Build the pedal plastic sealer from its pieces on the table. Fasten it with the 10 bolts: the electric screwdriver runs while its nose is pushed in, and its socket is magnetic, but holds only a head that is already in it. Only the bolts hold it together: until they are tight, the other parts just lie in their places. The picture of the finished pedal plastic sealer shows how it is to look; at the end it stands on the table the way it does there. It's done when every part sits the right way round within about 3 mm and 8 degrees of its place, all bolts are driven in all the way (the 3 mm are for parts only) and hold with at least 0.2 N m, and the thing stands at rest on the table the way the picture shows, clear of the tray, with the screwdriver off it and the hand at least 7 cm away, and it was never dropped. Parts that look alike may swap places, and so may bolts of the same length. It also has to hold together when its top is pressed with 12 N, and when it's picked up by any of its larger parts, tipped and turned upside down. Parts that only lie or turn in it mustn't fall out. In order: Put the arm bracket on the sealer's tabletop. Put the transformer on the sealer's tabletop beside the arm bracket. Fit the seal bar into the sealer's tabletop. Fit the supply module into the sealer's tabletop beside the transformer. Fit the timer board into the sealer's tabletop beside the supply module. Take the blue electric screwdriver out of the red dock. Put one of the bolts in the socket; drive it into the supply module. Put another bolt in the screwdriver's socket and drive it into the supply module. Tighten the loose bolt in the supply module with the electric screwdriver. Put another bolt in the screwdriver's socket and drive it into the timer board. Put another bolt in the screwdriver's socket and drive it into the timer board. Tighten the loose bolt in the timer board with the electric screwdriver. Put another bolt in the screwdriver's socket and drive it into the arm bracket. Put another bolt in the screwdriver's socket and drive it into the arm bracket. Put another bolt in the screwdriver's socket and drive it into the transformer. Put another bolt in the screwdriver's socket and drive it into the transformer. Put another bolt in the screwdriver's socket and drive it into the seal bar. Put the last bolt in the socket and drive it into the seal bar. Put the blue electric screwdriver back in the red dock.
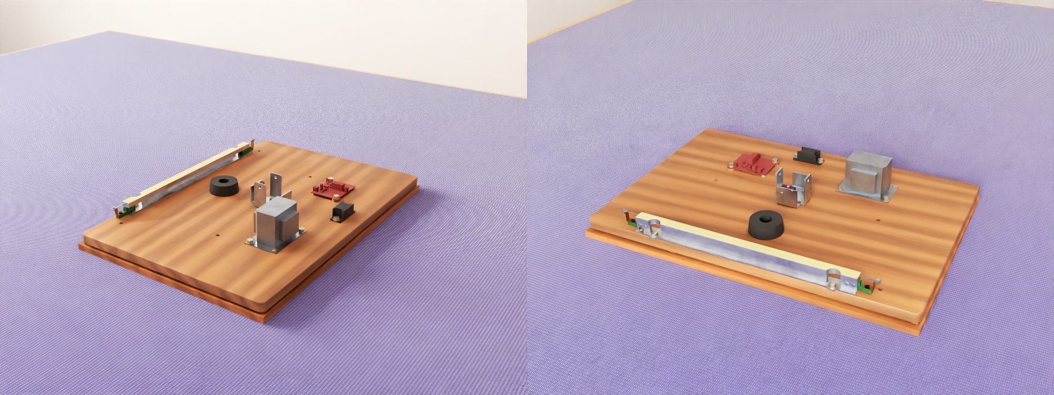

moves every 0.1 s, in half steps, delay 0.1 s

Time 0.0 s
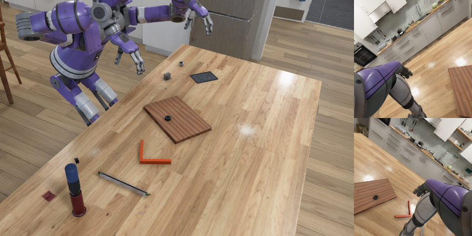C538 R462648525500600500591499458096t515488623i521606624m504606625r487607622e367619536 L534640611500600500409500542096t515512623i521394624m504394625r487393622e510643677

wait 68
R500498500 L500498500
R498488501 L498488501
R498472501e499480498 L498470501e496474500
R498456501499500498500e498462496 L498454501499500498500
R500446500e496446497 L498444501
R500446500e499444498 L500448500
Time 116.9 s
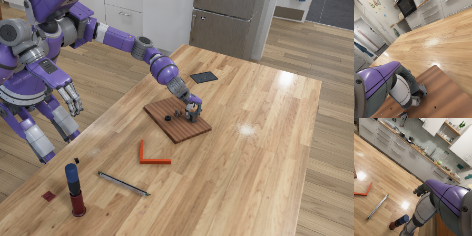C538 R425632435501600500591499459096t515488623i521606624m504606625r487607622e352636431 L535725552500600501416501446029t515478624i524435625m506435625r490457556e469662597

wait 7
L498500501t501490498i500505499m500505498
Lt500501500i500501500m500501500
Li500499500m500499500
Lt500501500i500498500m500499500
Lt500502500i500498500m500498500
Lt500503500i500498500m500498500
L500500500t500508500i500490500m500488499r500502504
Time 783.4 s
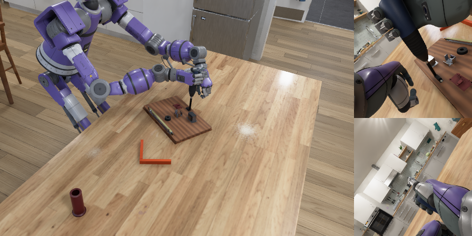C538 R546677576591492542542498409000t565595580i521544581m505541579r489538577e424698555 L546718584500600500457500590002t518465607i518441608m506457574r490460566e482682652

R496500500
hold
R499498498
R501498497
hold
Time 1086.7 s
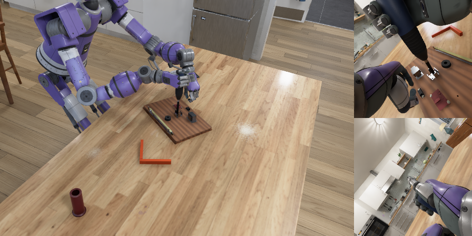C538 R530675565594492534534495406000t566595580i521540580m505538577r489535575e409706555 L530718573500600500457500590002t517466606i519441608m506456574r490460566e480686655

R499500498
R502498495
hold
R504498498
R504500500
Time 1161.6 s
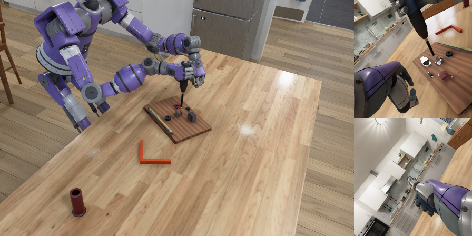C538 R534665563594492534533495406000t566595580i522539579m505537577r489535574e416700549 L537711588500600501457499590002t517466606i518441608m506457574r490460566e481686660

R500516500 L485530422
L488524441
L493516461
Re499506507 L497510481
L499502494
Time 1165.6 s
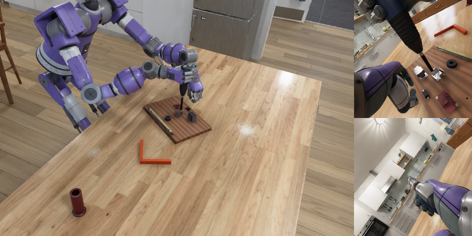C538 R534668563594492533533495406000t566595580i522539579m505537577r489535574e415702551 L534717572500600500457500590002t517466606i518441608m506457574r490460566e479685650

R498500501
R498502501
R498506501
R498508501
R498512501
R498516501
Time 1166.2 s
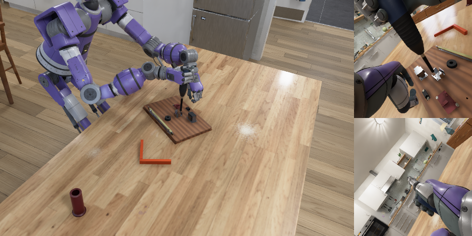C538 R534670563594492533533495406000t566595580i522539579m505537577r489535574e414703552 L534717572500600500457500590002t517466606i518441608m506457574r490460566e479685650

R500518500
R500518500
R500514500
R500510500
hold
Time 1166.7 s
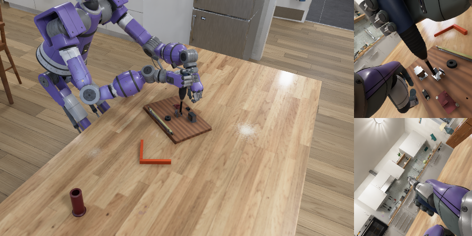C538 R534675563594492533533495406000t566595580i522539579m505537577r489535574e413704554 L534717572500600500457500590002t517466606i518441608m506457574r490460566e479685650

hold
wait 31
R501500502
R503500501
hold
R500500500
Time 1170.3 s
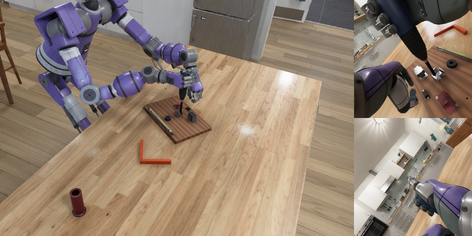C538 R534675563594492533533495406000t566595580i522539579m505537577r489535574e413704554 L534717572500600500457500590002t517466606i518441608m506457574r490460566e479685650

hold
hold
R501500502
hold
R498500501
R496500497
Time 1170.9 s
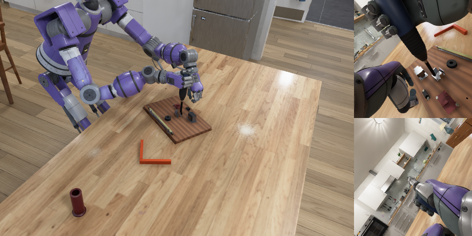C538 R534675563594492534533495406000t566595580i522539579m505537577r489535574e413704554 L534717572500600500457500590002t517466606i518441608m506457574r490460566e479685650

hold
hold
R502498499
hold
R503498501
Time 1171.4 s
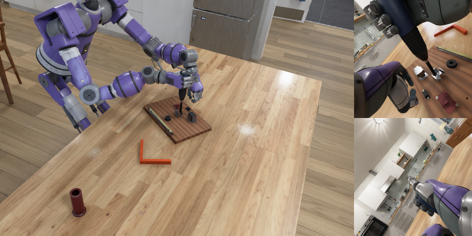C538 R534675563594492533533495406000t566595580i522539579m505537577r489535574e413704554 L534717572500600500457500590002t517466606i518441608m506457574r490460566e479685650

hold
hold
R499500503
R497500504
hold
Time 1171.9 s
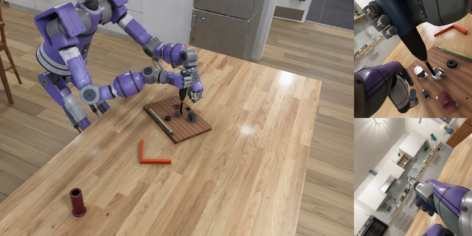C538 R534675563594492533533495406000t566595580i522539579m505537577r489535574e413705555 L534717572500600500457500590002t517466606i518441608m506457574r490460566e479685650

R497498499
hold
R498498496
R501500497
R503500496
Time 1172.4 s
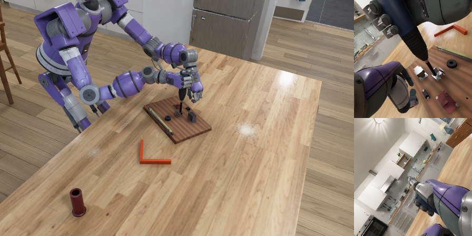C538 R534675563594492533533495406000t566595580i522539579m505537577r489535574e413705554 L534717572500600500457500590002t517466606i518441608m506457574r490460566e479685650

R504500498
R503500501
R502500504
R503500505
R501500502
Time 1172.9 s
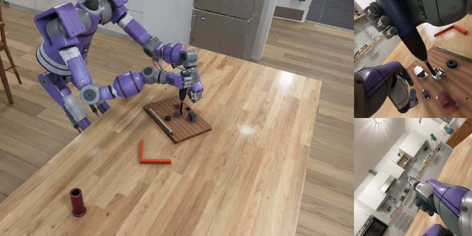C538 R535676563594492533533495406000t566595580i522539579m505537577r488535574e413704555 L534717572500600500457500590002t517466606i518441608m506457574r490460566e479685650

R497500499
hold
R497500499
hold
hold
hold
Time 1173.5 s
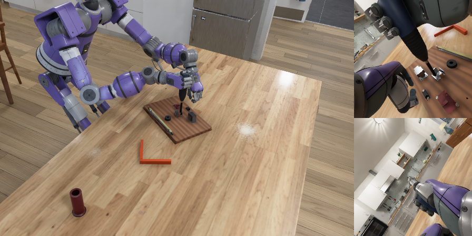C538 R534676563594492533533495406000t566595580i522539579m505537577r488535574e413705555 L534717572500600500457500590002t517466606i518441608m506457574r490460566e479685650

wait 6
R500500500
R500502500
hold
R501502502
R501504502
R501506502
hold
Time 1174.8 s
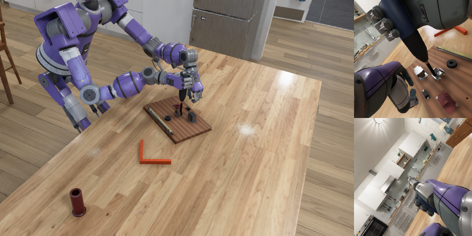C538 R534677563594492533533495406000t566595580i522539579m505537577r488535574e413705555 L534717572500600500457500590002t517466606i518441608m506457574r490460566e479685650

R501506502
hold
R500506500
hold
R497506499
R497506499
hold
R500506496
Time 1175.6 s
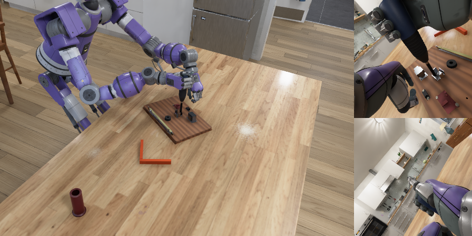C538 R534677564594493534533495406000t566595580i522539579m505537577r489535575e412705555 L534717572500600500457500590002t517466606i518441608m506457574r490460566e479685650

R502506495
R503506496
R504508498
R503508501
R501506502
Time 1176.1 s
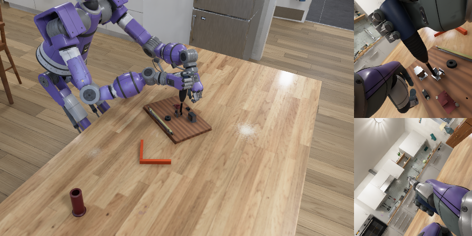C538 R535677563594493534533495406000t566595580i522539579m505537577r489535574e413705556 L534717572500600500457500590002t517466606i518441608m506457574r490460566e479685650

hold
R498506501
hold
hold
hold
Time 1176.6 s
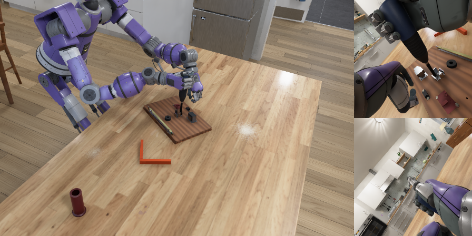C538 R535677564594493534533495406000t566595580i522539579m505537577r489535575e413705556 L534717572500600500457500590002t517466606i518441608m506457574r490460566e479685650

hold
R499508498
R501510497
hold
R499510498
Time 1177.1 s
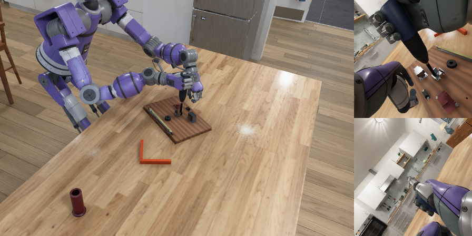C538 R535678563594493534533495406000t566595580i522539579m505537577r489535574e413705556 L534717572500600500457500590002t517466606i518441608m506457574r490460566e479685650

hold
hold
hold
hold
hold
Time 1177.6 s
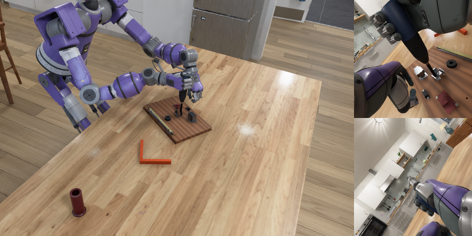C538 R535678563594493534533495406000t566595580i522539579m505537577r489535575e412705556 L534717572500600500457500590002t517466606i518441608m506457574r490460566e479685650

hold
hold
hold
hold
hold
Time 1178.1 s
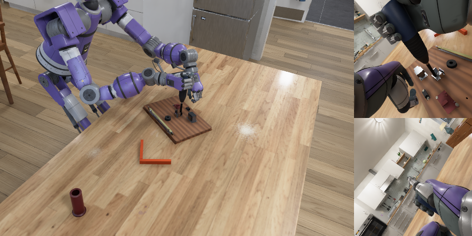C538 R535678563594493534533495406000t566595580i522539579m505537577r489535575e412705556 L534717572500600500457500590002t517466606i518441608m506457574r490460566e479685650

hold
hold
Rr500501495
Ri500501493m501502493
hold
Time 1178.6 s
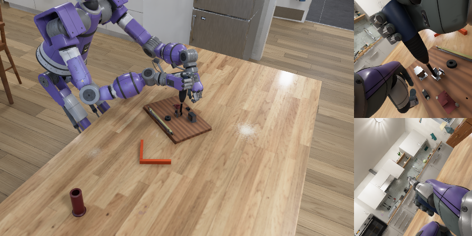C538 R535678563594493534534495406000t566595580i522539579m505536576r489534574e412705556 L534717572500600500457500590002t517466606i518441608m506457574r490460566e479685650

hold
Rm500502493
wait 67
L501500502
R499506498 L501500511500504500500
R499502498 L502498526500508500500
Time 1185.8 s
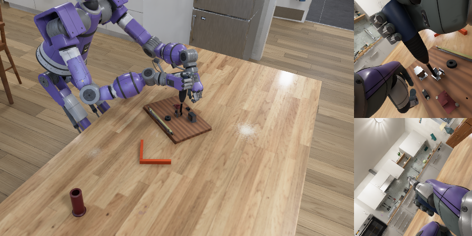C538 R535678563594493534533495406000t566595580i522539578m505536576r489534574e412705556 L534717572500600500457500591002t517466606i518441608m506457574r490460566e480685650

R500498500 L504496547500516500500
R500492500 L506492569500524500500
R500486500 L509488588500530500500
R498476501 L510484603501534502500
R499460503e511486486 L507484611501538502500
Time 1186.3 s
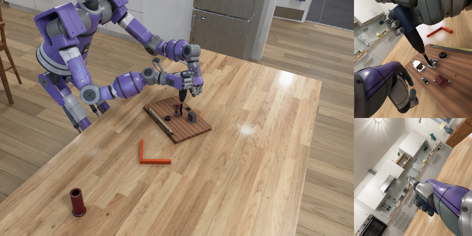C538 R535676563594493533533496406000t566595580i522539578m505536576r489534574e413705556 L536715589501600500476500597002t517466606i518441608m506457574r490460566e482686664

R499454503 L507484606499538503500
R498448501500496500500e514478475 L512490606499538503500
R497454504499492503500 L513498604499538503500
R496456505498486501500e507474456 L513508604498536501500
R496460505498480501500 L511518609498536501500
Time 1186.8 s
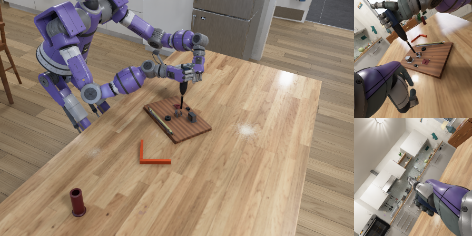C538 R534665564593492537537496407000t566595580i522539578m505536576r489534574e416700549 L538713616500600499509501600002t517466606i518441608m506457574r490460566e484682679

R494468505501476502500 L508528608496536502500
R494470505501476502500 L508532604496536502500
R496476505499480503500 L511534600496536502500
R497482504498486501500 L513532599496536502500
R498490501e499482480 L511530591496532502500
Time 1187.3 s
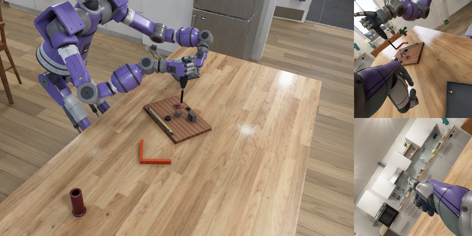C538 R532657566584492553553496415000t566595580i522539578m505536576r489534574e415693538 L541720643498600496540505591002t517466606i518441608m506457574r490460566e487676686

L509526579498526501500
L508518559500520500500
L506512538502514499500
L504506516
L501502506
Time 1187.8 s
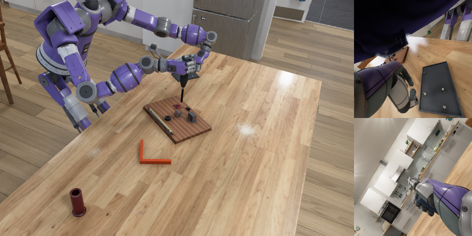C538 R532657566583492555554496416000t566595580i522539578m505536576r489534574e415692537 L543725659496600494556507582002t517466606i518441608m506457574r490460566e491668683

hold
L500498500501500502500
hold
L500500500500500500500
hold
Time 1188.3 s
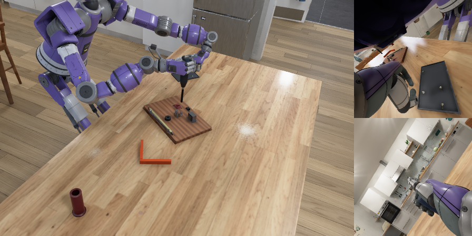C538 R532657566583492555554496416000t566595580i522539578m505536576r489534574e415692537 L543725659496600495557507582002t517466606i518441608m506457574r490460566e492667682

L500500500
hold
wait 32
L498504501t501501500i500498500
L494514505
L490526507
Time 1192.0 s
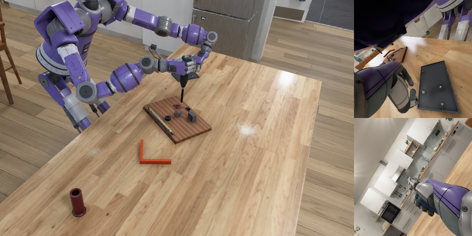C538 R532657566583492555554496416000t566595580i522539578m505536576r489534574e415692537 L543726659496600495557507582003t517466606i518440608m506457574r490460566e491668683

L488534511t500501500
L488534508
L494528505
L499520503
L501514502
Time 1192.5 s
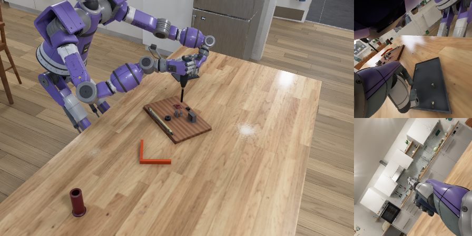C538 R532657566583492555554496416000t566595580i522539578m505536576r489534574e415692537 L541734661496600494557507582004t518467606i518439608m506457574r490460566e490670682

L500512500
L502508499
hold
L500502500
hold
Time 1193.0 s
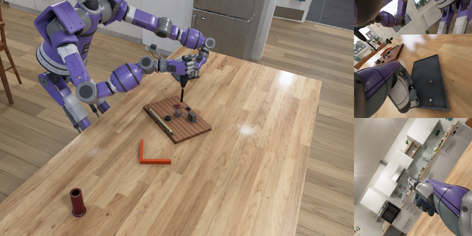C538 R532657566583492555554496416000t566595580i522539578m505536576r489534574e415692537 L541736661496600494557507582004t518467606i518439608m506457574r490460566e492668679

hold
hold
Lt500501501
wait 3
Lt499497500i500504500
Lt499495500i500505500
Lt500496500i501505500
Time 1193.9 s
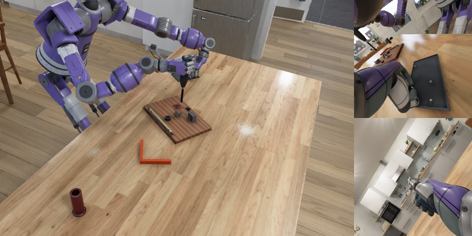C538 R532657566583492555554496416000t566595580i522539578m505536576r489534574e415692537 L541736661496600495557506582000t517465606i518442608m506457574r490460566e492668679

Li501505500
Lt500499500i500505500
Lt500503500i500501500
Lt500500499i500502498m500500499r500500499
Lt501498498i501502498m500500497r500500497
Lt501498499
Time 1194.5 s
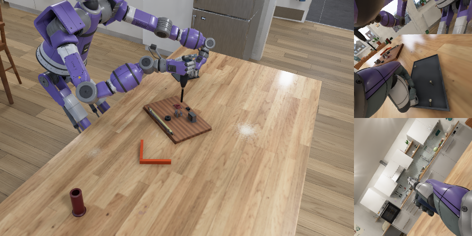C538 R532657566583492555554496416000t566595580i522539578m505536576r489534574e415692537 L541736661496600495557507582000t517464606i519446607m506457573r490460565e492668679

Lt501497499i501503499m500500497r500500497
Li500503499m500500497r500500497
Lm500500497
Li500503499m500500497r500500497
Lt500497499m500500497r500499498
